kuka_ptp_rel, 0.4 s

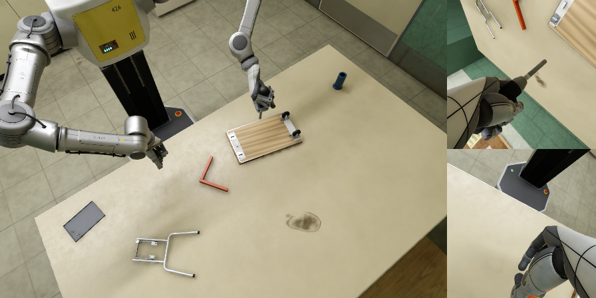R joints 87 47 -106 98 -88 48 82, 569 -118 892, 63 -3 -77, -73 31 -61, 0, tips 18 39 122, 19 62 124, 7 47 80, -11 43 71. L joints 88 80 -111 121 7 -45 6, 701 349 1101, 78 55 -28, -39 79 47, 0, tips 25 -83 120, 26 -82 98, 6 -49 84, -11 -37 74. Torso joints 768. Base. Camera 1122 -138 1894, -41 23 -88, 57 82 -5

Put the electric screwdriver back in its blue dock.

SET_base({forward 0.0, left 53.7, turn_left -0.02})
